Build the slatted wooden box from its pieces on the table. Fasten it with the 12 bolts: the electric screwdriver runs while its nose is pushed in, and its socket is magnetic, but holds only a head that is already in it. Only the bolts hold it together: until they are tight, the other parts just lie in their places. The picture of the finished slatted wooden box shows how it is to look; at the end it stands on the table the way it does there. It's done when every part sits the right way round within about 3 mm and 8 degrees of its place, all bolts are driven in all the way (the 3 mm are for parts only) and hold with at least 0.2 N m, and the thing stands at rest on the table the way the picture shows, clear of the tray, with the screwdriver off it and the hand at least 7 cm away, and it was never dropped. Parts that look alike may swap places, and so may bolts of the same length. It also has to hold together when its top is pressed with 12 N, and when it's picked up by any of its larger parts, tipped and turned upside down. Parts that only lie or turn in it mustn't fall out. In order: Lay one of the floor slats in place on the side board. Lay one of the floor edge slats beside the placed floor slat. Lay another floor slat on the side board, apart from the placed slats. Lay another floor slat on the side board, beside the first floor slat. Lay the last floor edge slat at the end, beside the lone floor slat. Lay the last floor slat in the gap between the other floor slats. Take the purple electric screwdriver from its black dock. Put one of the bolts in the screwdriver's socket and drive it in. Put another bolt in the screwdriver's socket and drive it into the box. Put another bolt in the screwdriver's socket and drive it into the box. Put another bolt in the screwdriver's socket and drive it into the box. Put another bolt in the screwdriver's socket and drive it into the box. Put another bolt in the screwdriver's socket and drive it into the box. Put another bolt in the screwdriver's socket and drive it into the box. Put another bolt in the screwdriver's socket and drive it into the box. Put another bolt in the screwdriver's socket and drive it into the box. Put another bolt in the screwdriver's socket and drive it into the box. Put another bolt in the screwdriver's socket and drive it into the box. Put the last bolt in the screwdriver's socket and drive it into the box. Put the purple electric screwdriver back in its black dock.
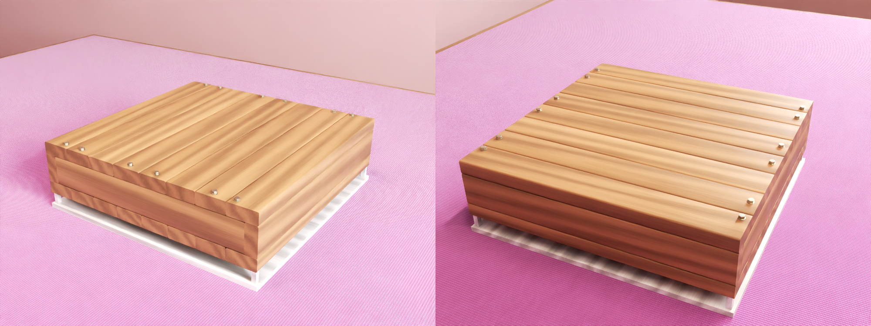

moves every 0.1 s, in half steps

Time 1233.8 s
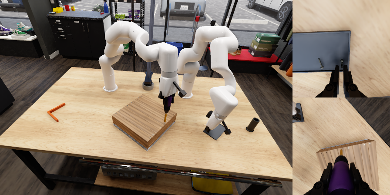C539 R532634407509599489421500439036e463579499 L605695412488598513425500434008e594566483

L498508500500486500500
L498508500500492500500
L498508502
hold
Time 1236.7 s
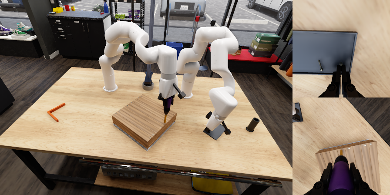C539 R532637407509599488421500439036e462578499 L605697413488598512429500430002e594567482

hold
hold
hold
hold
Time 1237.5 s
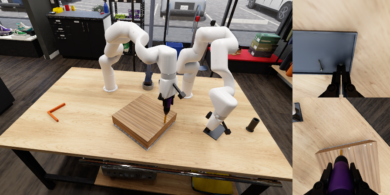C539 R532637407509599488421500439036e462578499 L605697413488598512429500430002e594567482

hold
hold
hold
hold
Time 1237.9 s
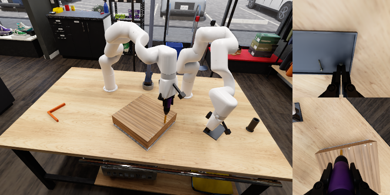C539 R532637407509599488421500439036e462578499 L605697413488598512429500430002e594567482

hold
hold
hold
hold
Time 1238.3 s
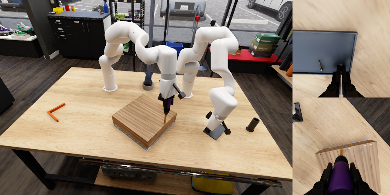C539 R532637407509599488421500439036e462578499 L605697413488598512429500430002e594567482

hold
hold
hold
hold
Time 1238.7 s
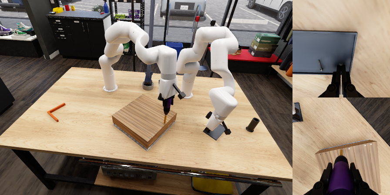C539 R532637407509599488421500439036e462578499 L605697413488598512429500430002e594567482

L502500498
R500514502 L504500496498500498500
L504500496493500495500
L502502498489500489500
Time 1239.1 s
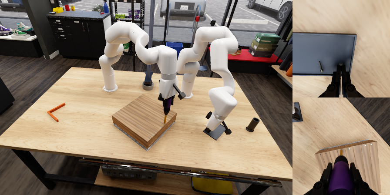C539 R532638407509599489421500439036e462578499 L606697412490599510429500430002e594567482

R498514502 L500504500486500485500
L500508502484500484500
L498512502489500487500
R498514502 L498512504495500494500
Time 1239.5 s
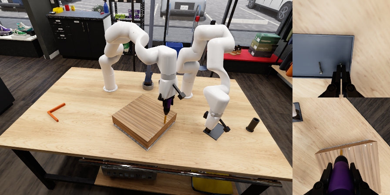C539 R532638407509599489421500439036e462578499 L606697412500600500428500430002e592565485

L498512504
L498510504
L496504504
R498514502 L496496504
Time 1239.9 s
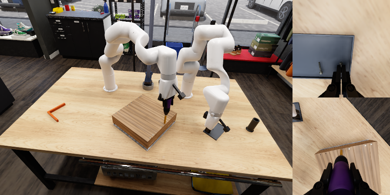C539 R532638407509599489421501439036e462578499 L605697412500600500428500430002e592565486

L490484505499506506500
R498514502 L484468502495516513500
R498514502 L472460505492528521500
R498516502 L459460510489540529500
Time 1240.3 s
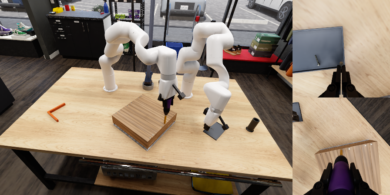C539 R532638407509599489421501439036e462578499 L602692413492600497422492439002e592563491

L447462514486550536500
L439466514480556540500
L437468517476556543500
L433466517470558543500
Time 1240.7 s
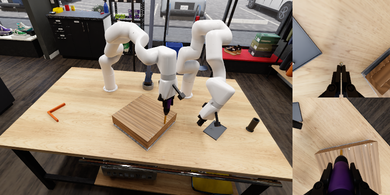C539 R532638407509599489421501439036e462578499 L590685416464593493411463474002e591561498

L433464513466554542500
R498516502 L433468513462552542500
L433468515458550543500
L431468515454546541500
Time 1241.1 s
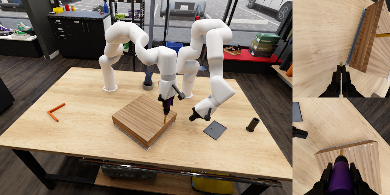C539 R532639407509599489421501439036e462578499 L574677419433573489427437526002e591561501

L429468513450542541500
L429470513446540542500
L433468513442536540500
L437464511442530540500
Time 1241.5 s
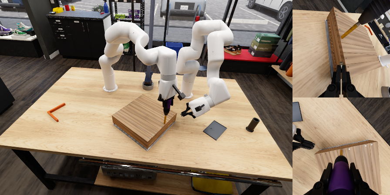C539 R532639407509599489421501439036e462578499 L560670422412546487458440568002e592561498

L441466512442524538500
L443470516444520538500
L449474515449514535500
L459478512461510530500
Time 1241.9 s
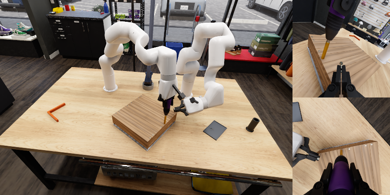C539 R532639407509599489421501439036e462578499 L548664424403518486480464591002e594563491

L473484507474506521500
L484492504485504512500
hold
hold
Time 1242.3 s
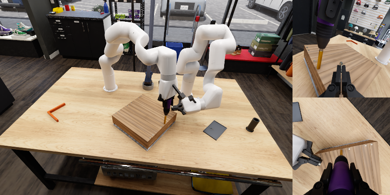C539 R532639407509599489421501439036e462578499 L545662425401509487485471595002e595565487

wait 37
R498512502
R498508502
R498500502
R498488502502498502500
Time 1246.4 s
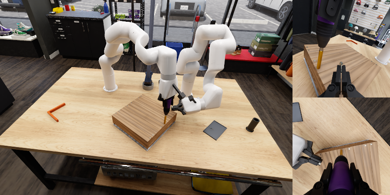C539 R532638407509599489421501439036e462578499 L545662425401509487485471595002e596565487

R497472506502494502500 L496500498
R493444513502482502500 L484498498
R488420521502468500500 L468498497
R481416530500452500500 L447500495
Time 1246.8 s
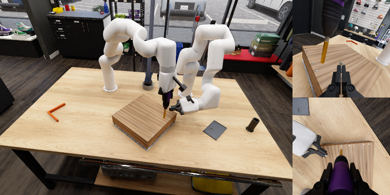C539 R530627411511599491432501427036e460576500 L541662424401509487485471595002e595565487

R476420539500444500500 L437500493
R477428545500444500500 L435500493
R476450541500456500500 L447500493
R484480536500470500500 L465500496
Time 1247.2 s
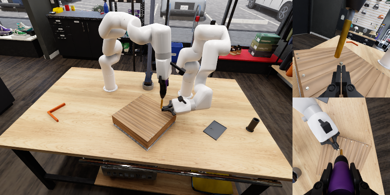C539 R526615419513599495462500408036e453571504 L529662423401509488486471595002e591565486

R488494523500484500500 L486500497
R493498515 L496500498
hold
hold
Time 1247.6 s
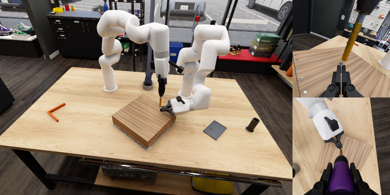C539 R525615422513599495466500406036e450569507 L528662423401509487485471595002e591565486

R500496500
hold
hold
hold
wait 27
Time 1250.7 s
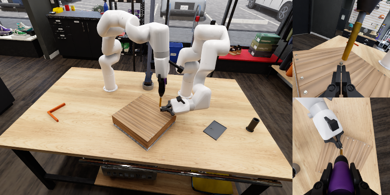C539 R525615422513599495466500406036e450569507 L528662423401509487485471595002e591565486

hold
hold
hold
hold
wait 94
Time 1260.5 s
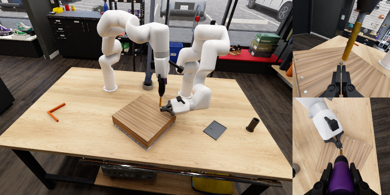C539 R525615422513599495466500406036e450569507 L528662423401509487485471595002e591565486

R502498500500498500500
R508500499500496500500
R510502497500494500500
R506504499500492500500
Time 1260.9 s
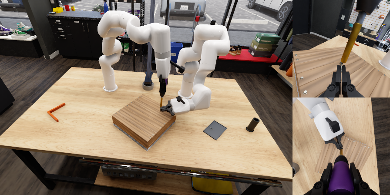C539 R526616421513599496469500405036e451569506 L528662423401509487485471595002e591565486

R500504498500494500500 L500498500
R500504498
R500504498
R500504498
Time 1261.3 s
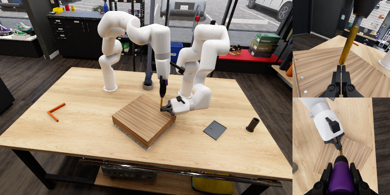C539 R526617421514599496471500404036e451569505 L528662423401509487485471595002e591565486

R500502496
R502502496
R502502496 L500498500492502501500
L500498496476502499500
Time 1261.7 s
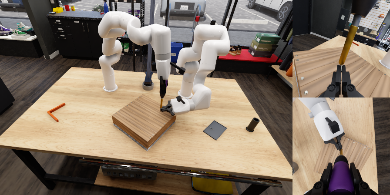C539 R526617421513599497471501404036e452570505 L528662423401509487485475596002e591565486

R500500498 L501500494465502494500
R498500500 L501500494461500492500
L502498496467500493500
L500498498482500498500
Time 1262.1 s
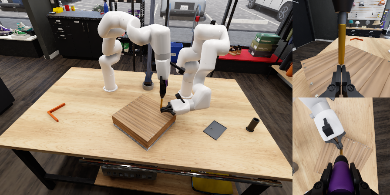C539 R526617421514599497471501404036e452570505 L528662421402511485485499599002e591565486

L500498500
R500502500
hold
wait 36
R500498500
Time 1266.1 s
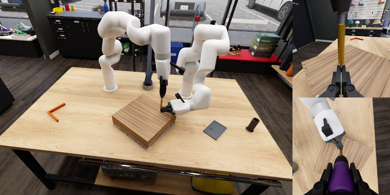C539 R526617421514599497471501404036e452570505 L528662421402510485485500599002e591565486

R500498500498508500500
R500498498498524500500
R500498496500536500500
R500498496500540500500
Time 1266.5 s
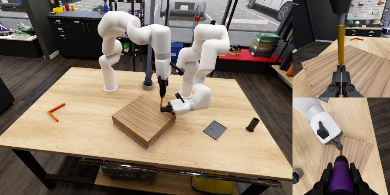C539 R526617420513599495454501411036e452569506 L528662421402510485485500599002e591565486

R500498498498540500500
R500496498498540500500
R500496496500530500500
R500496496500516500500
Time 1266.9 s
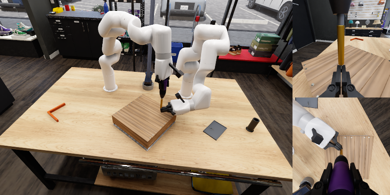C539 R526617420511599492435501424036e452569506 L528662421402510485485500599002e591565486

hold
R500496500
hold
hold
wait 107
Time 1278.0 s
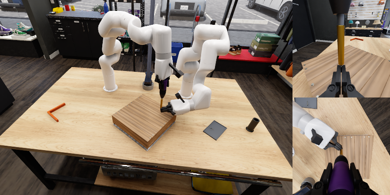C539 R526617420511599492433501426036e452569506 L528662421402510485485500599002e591565486

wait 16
L500502500500500498514
L500502500500500498510
hold
hold
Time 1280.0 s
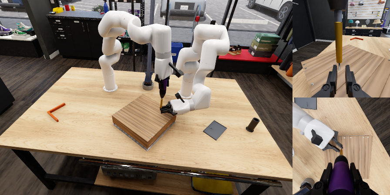C539 R526616420511599491433501426036e452569506 L528662422402511485485500599017e591565486

hold
hold
L504498500
L510498501
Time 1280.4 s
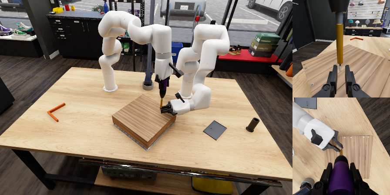C539 R526617420511599491433501426036e452569506 L529662422402511485485500599016e591565486

L522502502500502498493
L537506504501504494500
R506500501500502500500 L557510502502508484500
R516506502500504500500 L574516500503516472500
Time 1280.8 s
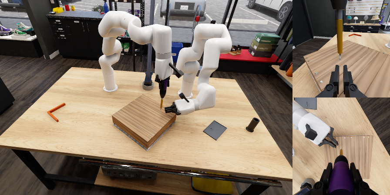C539 R527617420511599491432501426036e452569506 L538664422402518489489500599008e592564488

R534514502500510500500 L594524494504524457500
R555522502500516502500e541524492 L606532491502530443500
R565530505500518502500 L612536490499534436500
R569538509500518502500 L618538490495536430500
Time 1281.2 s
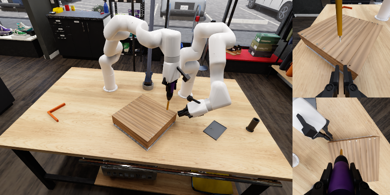C539 R538623421509599491425501434036e459574504 L560670421417554508510500599008e593563491

R553536505498514500500 L616538494491536431500
R537530504498510500500 L618536494485536429500
R518516502 L616536494481536432500
R508508501500502498500 L616534490477536432500
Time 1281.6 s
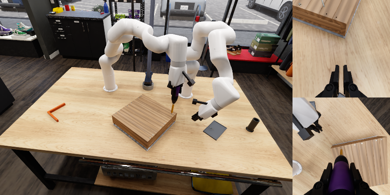C539 R545628422508599489421500439036e465578503 L584678420455588516535501594008e592562494

L618536490475536434500
L617534488469536435500
L607532489468534441500
L594532492469530449500
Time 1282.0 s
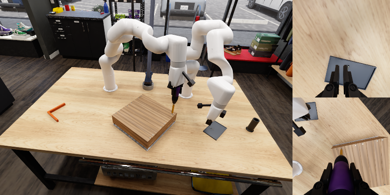C539 R545629422509599490421501439036e465578503 L608685417498600502557500582008e591561498

L570534493474524463500
L548536495481518474500
L526532495488510485500
L510526501493504493500
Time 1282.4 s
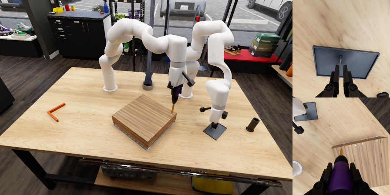C539 R545629422509599490421501439036e465578503 L617692416513599490565499576008e593562496

L500516500
hold
hold
hold
hold
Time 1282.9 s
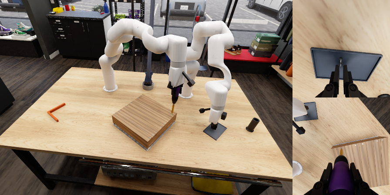C539 R545629422509599490421501439036e465578503 L616693416513598489565500576008e593562494

hold
hold
hold
hold
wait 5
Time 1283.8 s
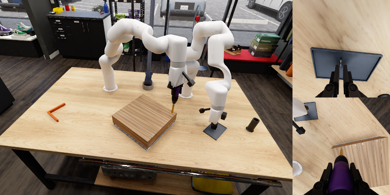C539 R545629422509599490421501439036e465578503 L616693416513598489565500576008e593562494

hold
hold
hold
hold
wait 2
